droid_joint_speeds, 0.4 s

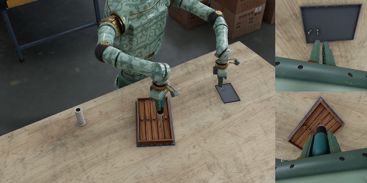R joints 122 47 -114 71 -107 105 -26, 592 -376 229, 0 1 -100, 24 -97 -1, 31. L joints 86 19 -85 71 101 -95 -58, 608 102 51, 9 -4 -99, 65 -75 10, 9. Torso joints 254. Base. Camera 1344 -1165 1374, -54 47 -69, 69 72 -5

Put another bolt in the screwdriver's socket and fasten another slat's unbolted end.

[-0.05, 0.06, -0.05, -0.24, 0.01, -0.02, -0.29, 1.00, 0.01, -0.13, 0.00, -0.37, 0.23, -0.17, -0.01, 0.91, 0.000, 0.000, 0.000, 0.000]
